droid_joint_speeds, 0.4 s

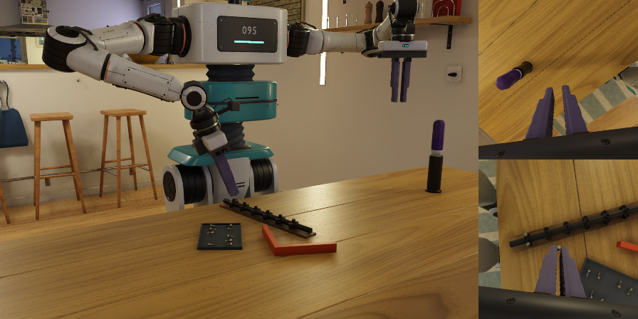R joints 74 64 -105 127 -105 50 -11, 323 -160 76, 3 38 -92, 97 -25 -8, 6. L joints 76 82 -59 116 -84 106 4, 359 400 287, 0 0 -100, -50 -87 0, 15. Torso joints 402. Base. Camera 1261 -707 379, -84 51 -20, 52 86 0

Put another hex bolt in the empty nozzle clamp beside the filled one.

[-0.41, 0.19, -0.12, -0.02, -0.30, -0.87, -0.37, 1.00, 0.00, 0.00, 0.00, 0.00, 0.00, 0.00, 0.00, 0.88, 0.000, 0.000, 0.000, 0.000]
